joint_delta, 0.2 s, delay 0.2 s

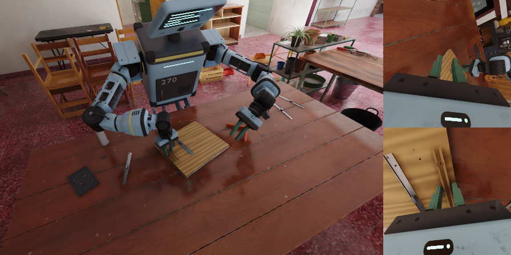R joints 84 45 -78 116 -115 90 53, 421 -188 32, 0 0 -100, 28 -96 0, 24. L joints 96 39 -71 86 109 -50 0, 606 80 198, 19 -80 -56, -60 -55 58, 24. Torso joints 411. Base. Camera 1071 -325 766, -69 29 -66, 41 91 -3

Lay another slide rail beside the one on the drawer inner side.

R508501506507510510503500 B500500500
